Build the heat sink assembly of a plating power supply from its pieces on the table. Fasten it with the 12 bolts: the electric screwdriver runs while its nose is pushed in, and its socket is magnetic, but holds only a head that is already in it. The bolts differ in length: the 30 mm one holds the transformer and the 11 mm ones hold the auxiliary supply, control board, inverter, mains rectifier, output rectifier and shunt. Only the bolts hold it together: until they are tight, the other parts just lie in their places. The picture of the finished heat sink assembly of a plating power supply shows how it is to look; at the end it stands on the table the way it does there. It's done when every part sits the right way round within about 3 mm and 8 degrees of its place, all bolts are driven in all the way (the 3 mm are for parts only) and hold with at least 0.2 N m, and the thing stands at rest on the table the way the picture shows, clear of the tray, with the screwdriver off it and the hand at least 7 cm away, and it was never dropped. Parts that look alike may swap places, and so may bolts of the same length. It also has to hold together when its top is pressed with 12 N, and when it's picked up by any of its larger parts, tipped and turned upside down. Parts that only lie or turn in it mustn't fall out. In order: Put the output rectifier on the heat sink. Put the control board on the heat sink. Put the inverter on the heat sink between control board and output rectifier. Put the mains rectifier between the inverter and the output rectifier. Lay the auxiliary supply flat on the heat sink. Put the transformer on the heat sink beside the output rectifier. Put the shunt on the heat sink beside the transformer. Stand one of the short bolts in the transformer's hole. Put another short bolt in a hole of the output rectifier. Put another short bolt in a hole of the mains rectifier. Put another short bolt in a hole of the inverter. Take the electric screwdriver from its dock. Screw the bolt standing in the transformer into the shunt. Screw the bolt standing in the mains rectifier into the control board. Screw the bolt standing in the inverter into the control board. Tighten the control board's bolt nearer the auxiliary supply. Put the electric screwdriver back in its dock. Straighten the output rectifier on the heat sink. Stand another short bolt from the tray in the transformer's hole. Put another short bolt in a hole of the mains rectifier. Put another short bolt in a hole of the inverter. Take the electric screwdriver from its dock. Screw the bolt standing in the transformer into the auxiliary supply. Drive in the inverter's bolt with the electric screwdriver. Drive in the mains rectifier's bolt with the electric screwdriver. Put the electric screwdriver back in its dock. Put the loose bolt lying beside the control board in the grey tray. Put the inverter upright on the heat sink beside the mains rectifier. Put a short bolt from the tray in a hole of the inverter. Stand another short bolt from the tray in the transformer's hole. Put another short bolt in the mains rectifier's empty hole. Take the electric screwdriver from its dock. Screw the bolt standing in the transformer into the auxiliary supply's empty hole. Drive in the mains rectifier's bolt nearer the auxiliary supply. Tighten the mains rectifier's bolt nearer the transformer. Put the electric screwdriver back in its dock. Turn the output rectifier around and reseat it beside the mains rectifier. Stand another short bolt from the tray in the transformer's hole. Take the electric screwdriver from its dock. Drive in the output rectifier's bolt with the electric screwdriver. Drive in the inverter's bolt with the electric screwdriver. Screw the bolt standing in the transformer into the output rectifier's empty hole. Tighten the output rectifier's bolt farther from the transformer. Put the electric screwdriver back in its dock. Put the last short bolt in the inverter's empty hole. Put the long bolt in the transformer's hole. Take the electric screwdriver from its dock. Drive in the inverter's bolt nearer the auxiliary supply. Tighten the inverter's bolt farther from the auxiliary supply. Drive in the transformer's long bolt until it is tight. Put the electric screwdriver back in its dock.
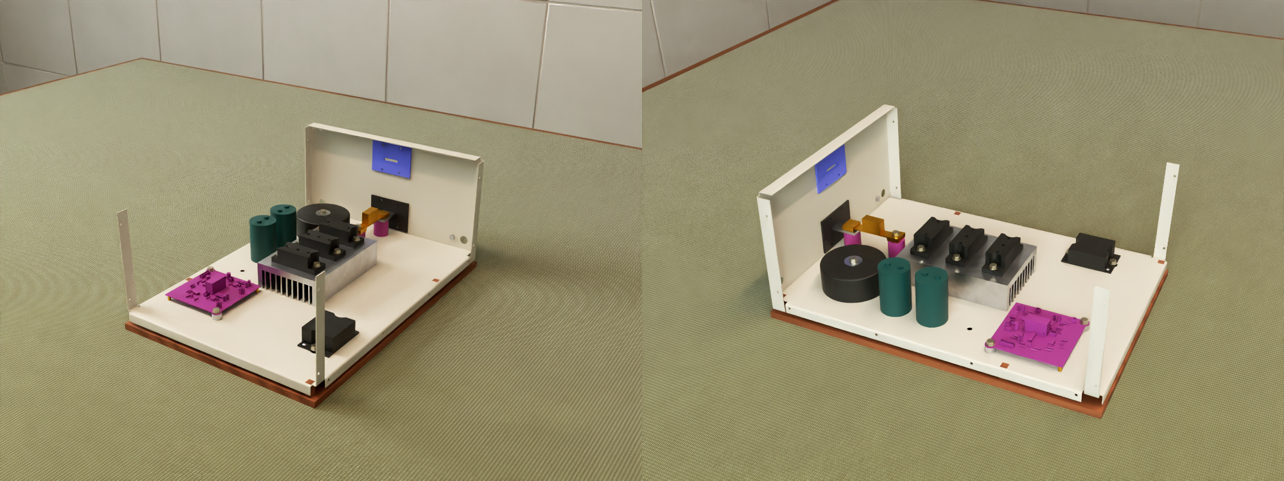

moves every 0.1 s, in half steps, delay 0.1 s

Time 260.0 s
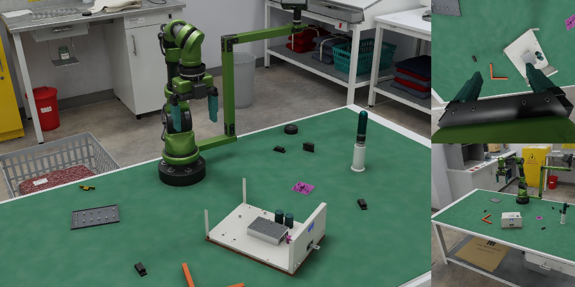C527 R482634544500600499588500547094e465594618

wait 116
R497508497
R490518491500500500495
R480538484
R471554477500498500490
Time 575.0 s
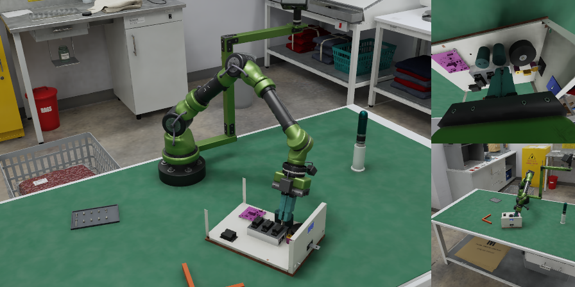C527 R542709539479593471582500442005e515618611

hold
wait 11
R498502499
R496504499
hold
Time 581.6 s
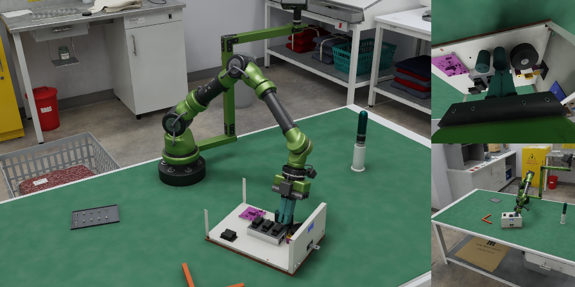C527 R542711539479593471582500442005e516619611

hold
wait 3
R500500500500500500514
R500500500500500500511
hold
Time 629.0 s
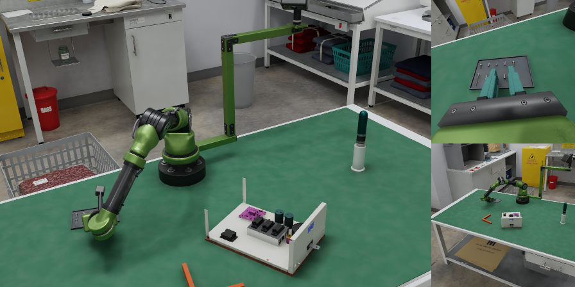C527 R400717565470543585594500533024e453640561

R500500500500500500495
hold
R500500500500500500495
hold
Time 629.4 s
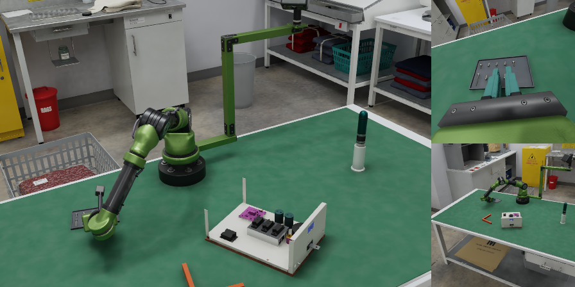C527 R400717565470543585594500533014e453640561

hold
hold
R499504502500504500500
R499508502500506500500
R501510502499506502500
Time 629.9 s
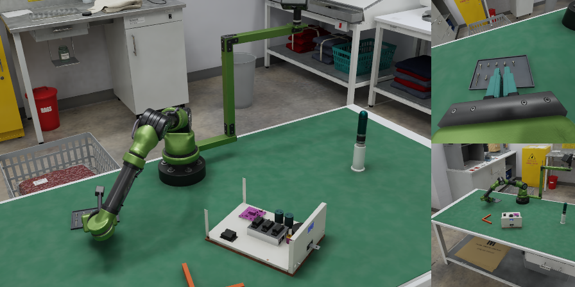C527 R400717565471543586595500532009e453640561

R501510502499506502500
hold
hold
R500500500
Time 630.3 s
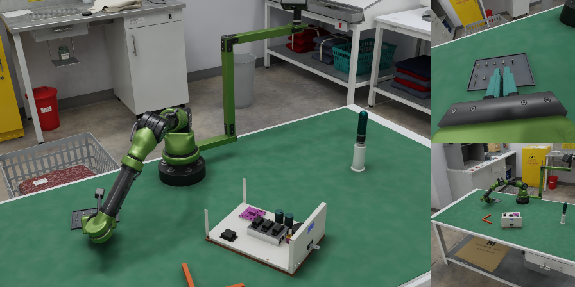C527 R400719565474543587596500529009e452642560

hold
hold
R499500502
R499502504
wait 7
R500498500
hold
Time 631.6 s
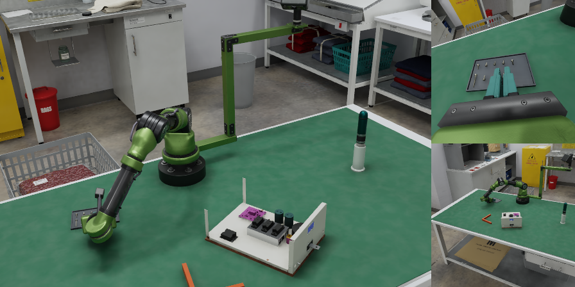C527 R400719566474543587596500529009e452642560

hold
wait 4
R499502498
hold
hold
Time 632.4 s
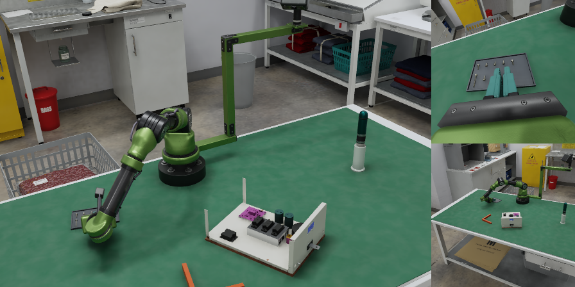C527 R400719565474543586596500529009e452642560

hold
hold
hold
hold
R500500500500500500497
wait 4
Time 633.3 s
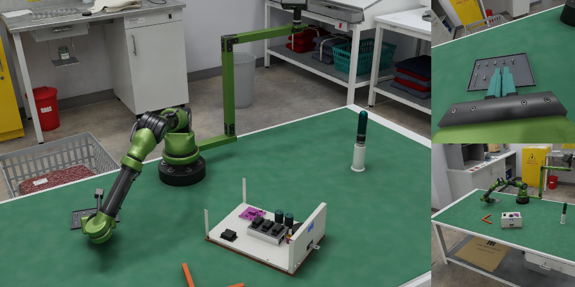C527 R400719565474543587596500529005e451642560

hold
hold
R500500500500500500508
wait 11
R500500500500500500506
R500494500
R500488500
R502482499
R504478499498500499500
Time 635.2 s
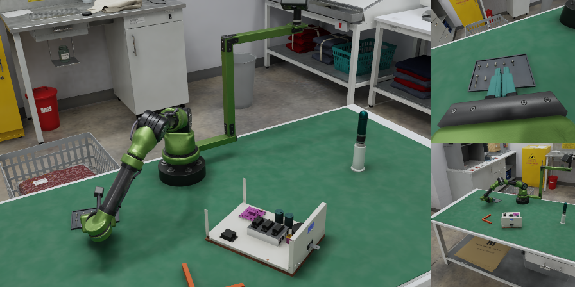C527 R400718565474543586596500529005e452642560

R518474497494502500500
R533470495489506501500
R554464493482510503500
R572458490478512504500
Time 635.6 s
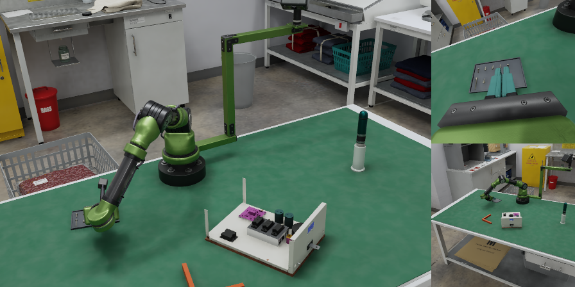C527 R405712565476548584596503526005e454635563

R582458485474514505500
R584464477472514504500
R586468472472514504500
R586472470472516504500
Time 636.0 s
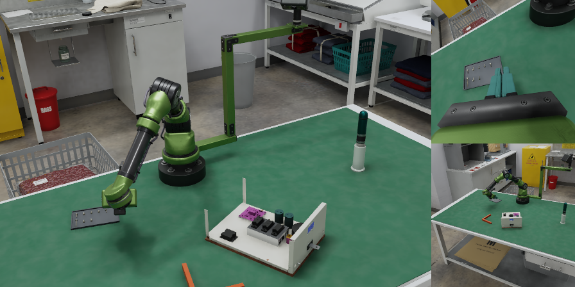C527 R423703561481563575598510516005e461621571

R584478471469516505500
R583484473467516505500
R583490475467516505500
R582494477468516503500
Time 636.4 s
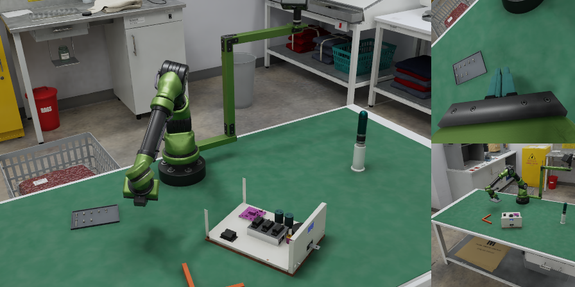C527 R441699555486579560599516501005e467612580

R583498481468516503500
R584500485469516505500
R584500490469516505500
R587500497467516505500
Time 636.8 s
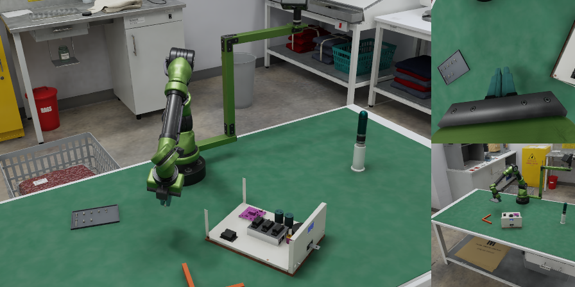C527 R459699551489590542597518486005e472605590

R590500500467514505500
R591502502469514505500
R597504504472514504500
R601504505474514503500
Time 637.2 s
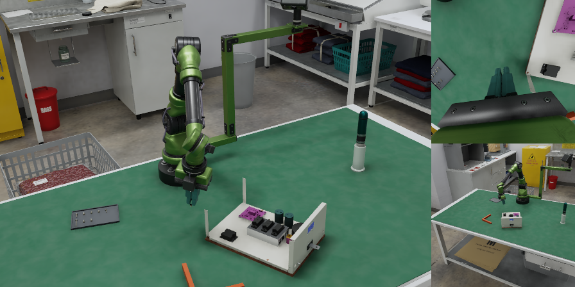C527 R478699551489597520594517471005e476600601

R599506503474514505500
R596510502472514504500
R595512497470514503500
R592510492470516503500
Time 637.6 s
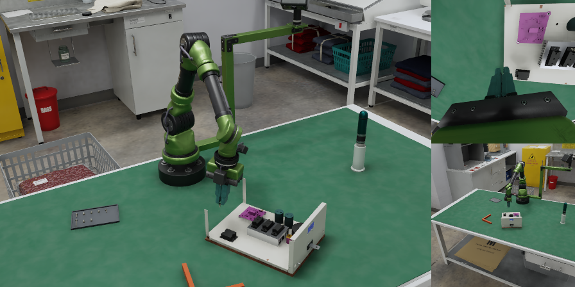C527 R500701552487599502590513459005e481599608

R591508488469516505500
R588508487467516505500
R581510489470514503500
R568514489476512503500
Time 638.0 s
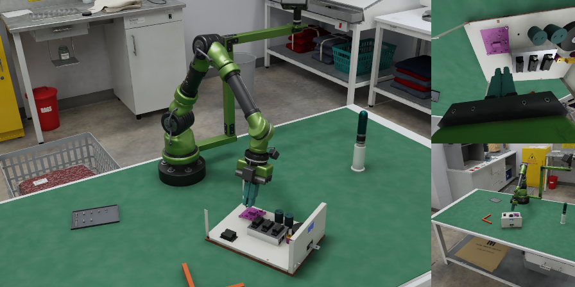C527 R519703550482596481585505447005e491601611

R547520491483508501500
R526524495489504501500
R511522497
R502514499
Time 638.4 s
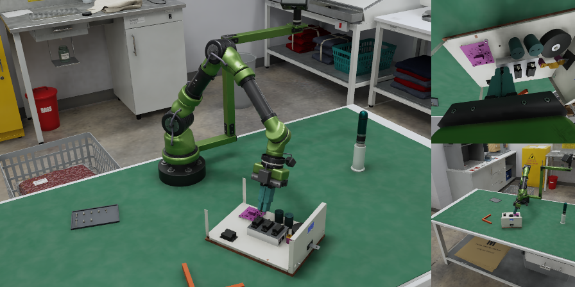C527 R528707548479594471582501442005e501606612

R500506500
R500502500
hold
hold
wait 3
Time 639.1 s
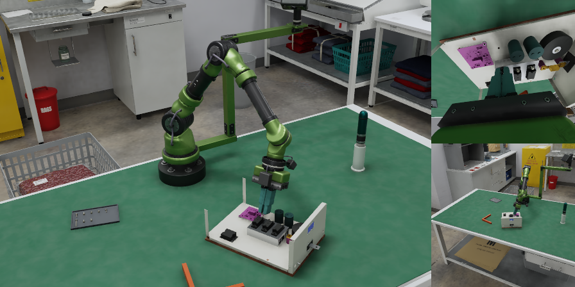C527 R528709548479594471582501442005e502607612

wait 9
R500502500
R498504501
R498506501
hold
R500502500
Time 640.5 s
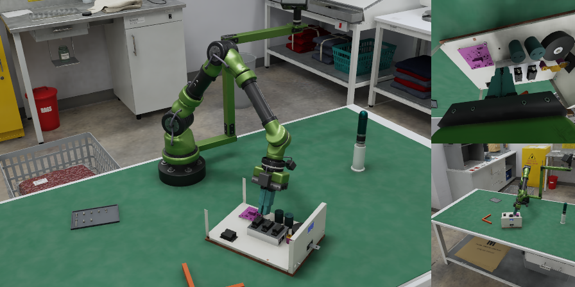C527 R528709548479594471582501442005e502607612

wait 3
R500502500
hold
R500502500
R500502500
R500504500
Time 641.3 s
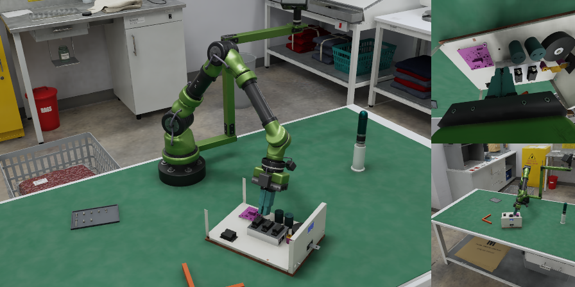C527 R528710548479594471582500442005e502607611

hold
hold
R500502500
hold
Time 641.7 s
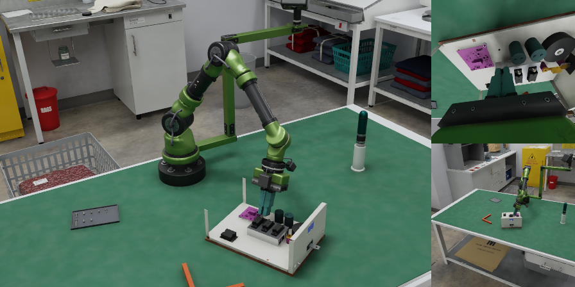C527 R528710548479594471582500442005e503607611

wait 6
R500502500
R500504500
hold
hold
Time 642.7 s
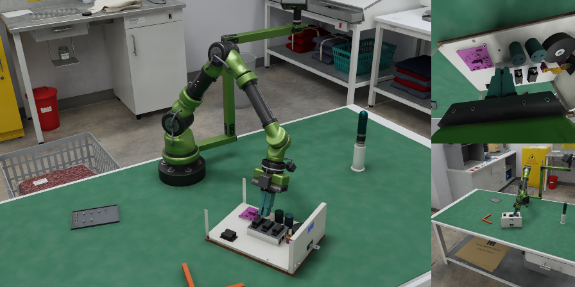C527 R528711548479594471582501442005e503607611

R500502500
hold
hold
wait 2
Re507502511
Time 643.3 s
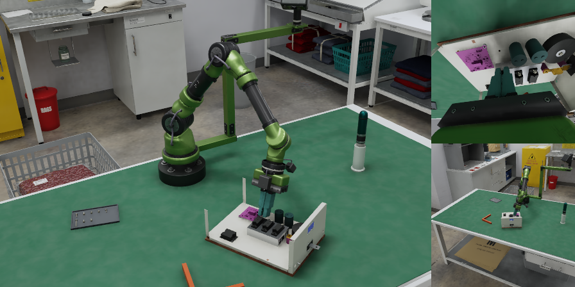C527 R528711548479594471582501442005e503608611

R500500500500500500509
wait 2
R500498500
R502498501
hold
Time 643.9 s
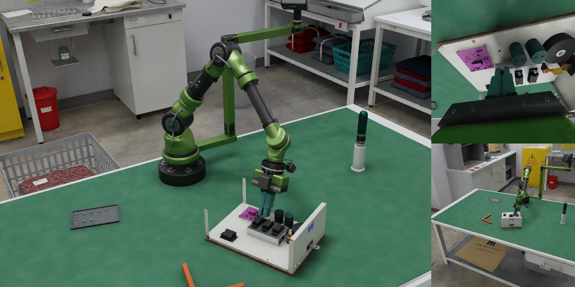C527 R528711548479594471582501442005e504608612

R502500501
R501502502
hold
R501502502500500500497
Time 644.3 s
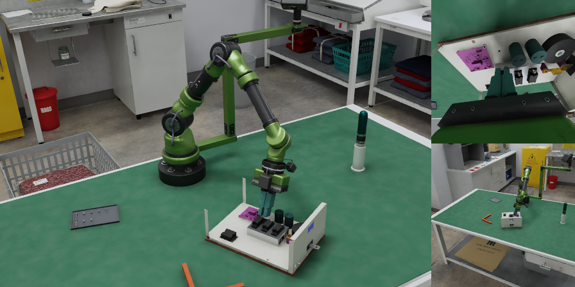C527 R528711548479594471582501442004e504608612

R501500502
R500500500
hold
hold
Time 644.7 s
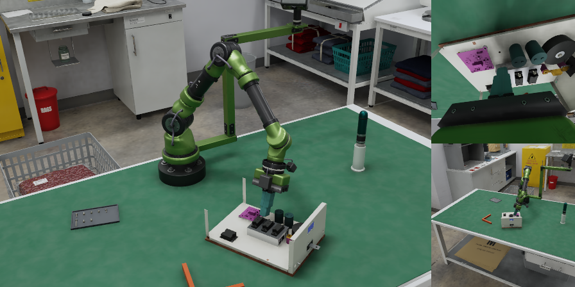C527 R528711549479594471582501442000e504608612

hold
hold
hold
hold
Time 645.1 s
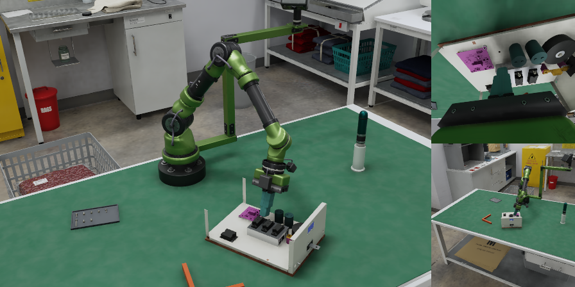C527 R528711548479594471582501442000e504608612

hold
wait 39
R500500500500500500513
hold
hold
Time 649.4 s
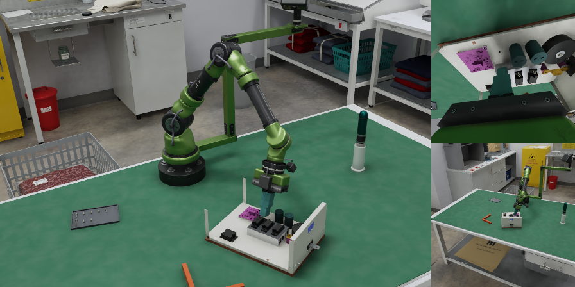C527 R528711548479594471582501442000e504608612

hold
hold
hold
hold
R500496500
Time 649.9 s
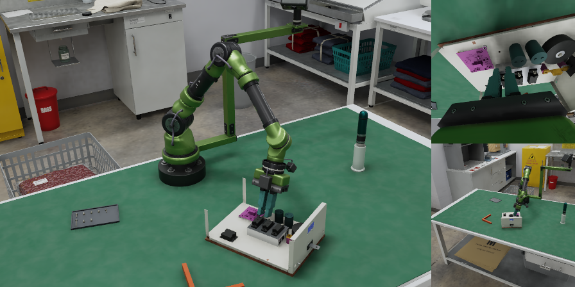C527 R528711548479594471582501442013e504608612

R501490498
R501482498
R500478500
R500480500
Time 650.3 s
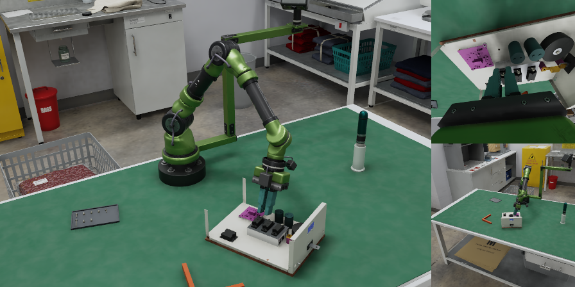C527 R528709548479594471582500442013e503607613

R500484500
hold
hold
R500500500
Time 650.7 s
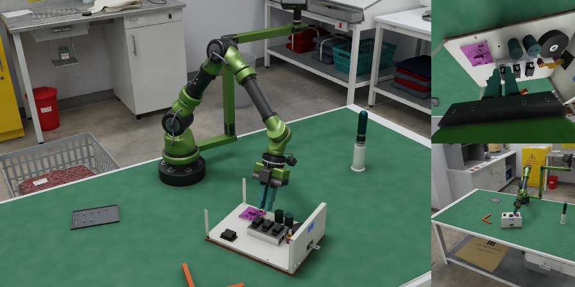C527 R528706548479594471582501442013e502606614

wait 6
R499492502502500499500
R498482506503500497500
R495464509506500495500
R492446514511500493500
R489430516513500491500
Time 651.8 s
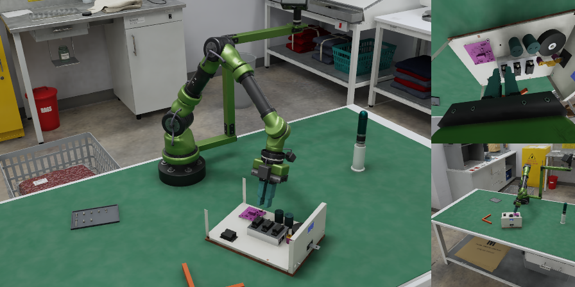C527 R528702549481595474582500442013e499604614

R488420517516500490500
R488416517516500490500
R488414519516500490500
R490416520516500490500
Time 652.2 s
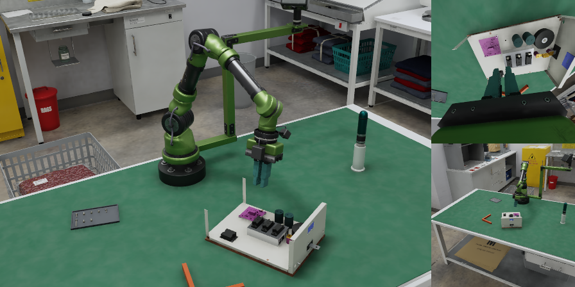C527 R525685553488598484582500443013e487598617

R490416518516500490500
R491422516514500489500
R491428516513502491500
R494446513510500495500
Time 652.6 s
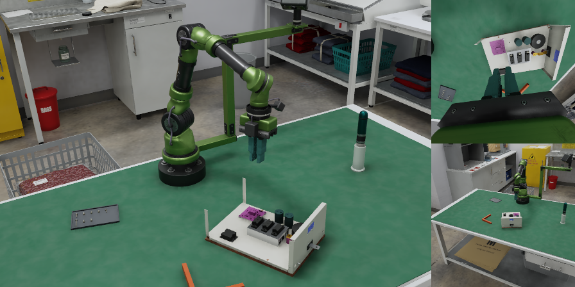C527 R523667557496600494582500443013e478595620

R498466508507500496500
R499484504
hold
hold
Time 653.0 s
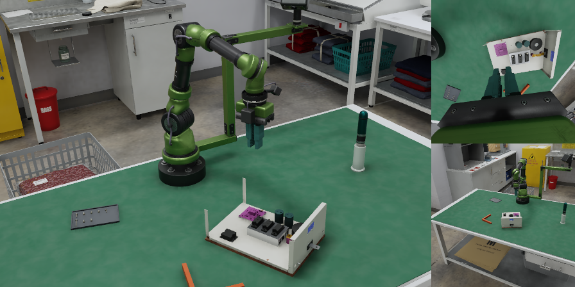C527 R522659559500600500582500442013e476594621

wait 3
R500500500500504500500
R500500500500514500500
R500500500500526500500
R500500500500538500500
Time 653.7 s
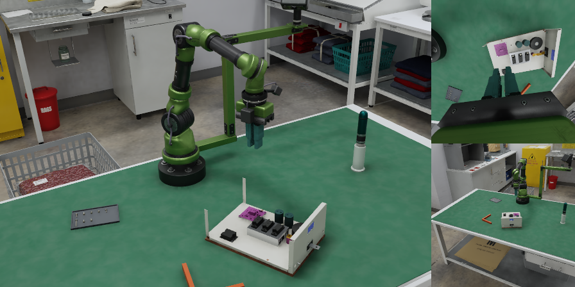C527 R522659559500600500579500439013e476594621

R500500500500550500500
R499500502500558500500
R499500502500562500500
R500500500500562500500e493500496
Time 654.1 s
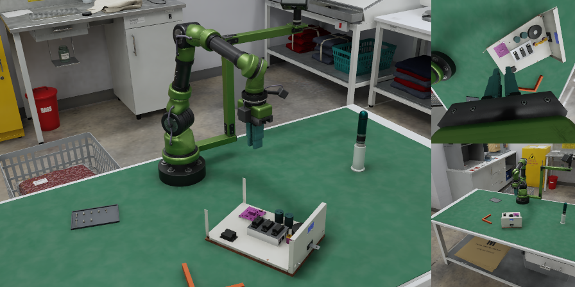C527 R523659559500600500553500415013e476594621

R500500500500562500500
R500498500500558500500
R502500501500548500500
R500500500500538500500
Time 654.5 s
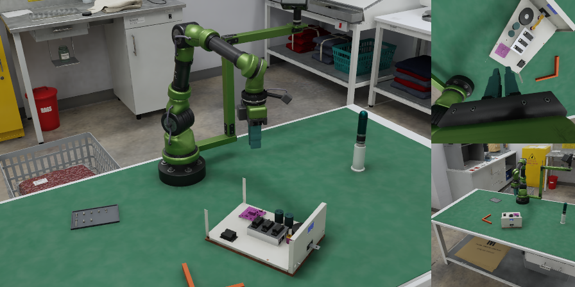C527 R523659559500600500511500401013e475594620

R500500500500524500500
R500500500500512500500
hold
hold
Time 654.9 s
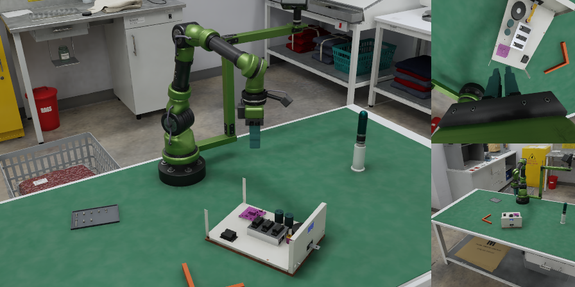C527 R523659559500600500491500400013e476594620

hold
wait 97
R505500506
R513500512501498498506
R529502523499498496500
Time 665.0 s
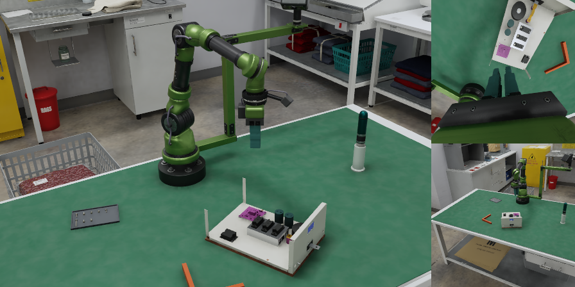C527 R524659560500600500491500400013e476594620

R545504539500498494513
R560504549500496494500
R571502557500496492512
R574502558499496489500
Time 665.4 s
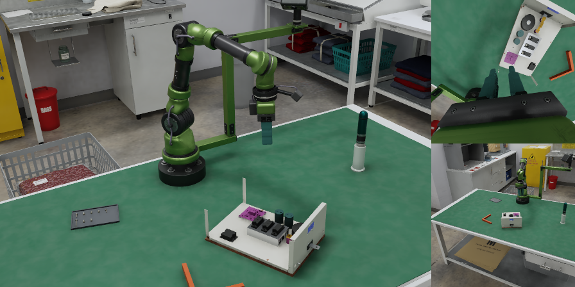C527 R534660568504600500494500400032e476594622

R574500558499496489507
R576500560501494490500
R576500560501494490506
R575500562501496490500
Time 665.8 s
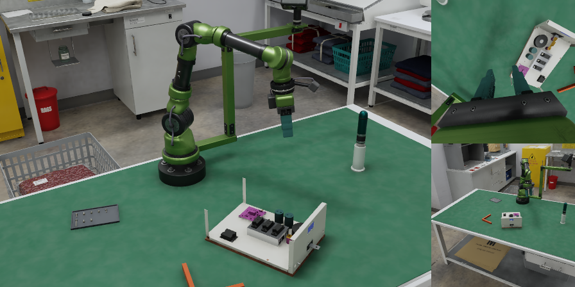C527 R550660581512599500498501400045e478594624

R575502562501496490506
R578502561501496490500
R578502561499496489509
R578502561499494489500
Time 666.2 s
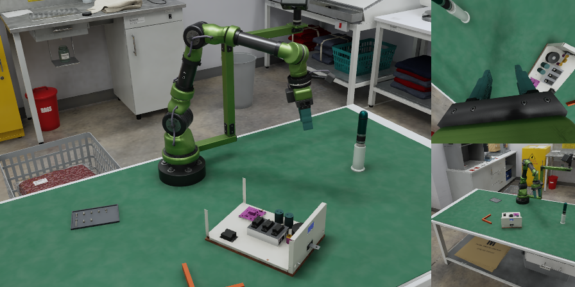C527 R567660594519598501500501400058e484596624

R576504560501494490500
R576502560501496490500
R576500560499496489500
R575500562499494489500
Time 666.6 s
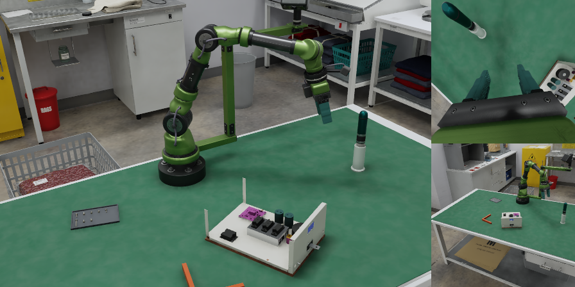C527 R583660607525597502504501400060e492599626

R575500562501494490500
R576502560501496490500e547526497
R576504560501496490500
R571502555501496490500
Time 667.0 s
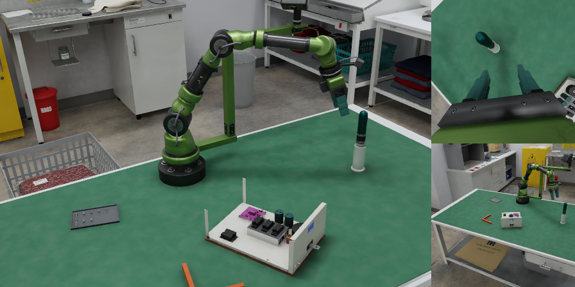C527 R599661621532595503508501400060e502604627

R564502553500496492500e543532503
R549500540500496492500
R533500522500498494500
R517498513
